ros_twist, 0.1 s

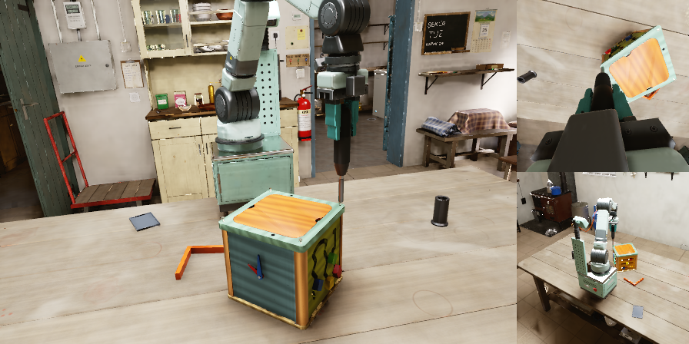R 445 142 366, -2 1 -100, 36 -93 -1, 35. Camera 1130 -139 536, -94 14 -33, 16 98 -6

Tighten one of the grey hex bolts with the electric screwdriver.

twist: {linear: {x: 0.000, y: 0.000, z: 0.000}, angular: {x: 0.00, y: 0.00, z: 0.00}}
gripper: {position: 0.025}
